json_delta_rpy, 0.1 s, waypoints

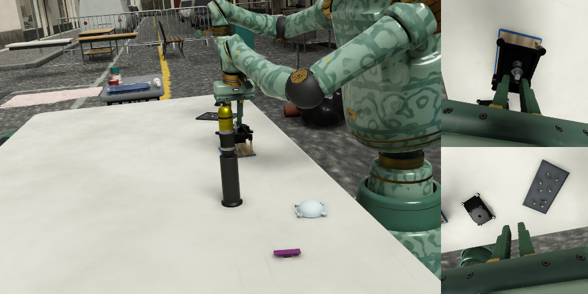R 452 -409 195, 0 0 -100, 1 -100 0, 14. L 481 -81 92, 3 -16 -99, 100 2 3, 19. Base. Camera 677 1183 428, -11 -95 -31, -99 14 -8

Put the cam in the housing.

{"right": {"position": {"x": -0.1, "y": 0.6, "z": 0.3}, "rotation": {"roll": 0.1, "pitch": 0.0, "yaw": 0.0}}, "left": {"position": {"x": -0.5, "y": -0.5, "z": -4.8}, "rotation": {"roll": 0.8, "pitch": 0.1, "yaw": 0.0}, "grip": 0.00}, "base": {"forward": 0.0, "left": 0.1, "turn_left": 0.0}}
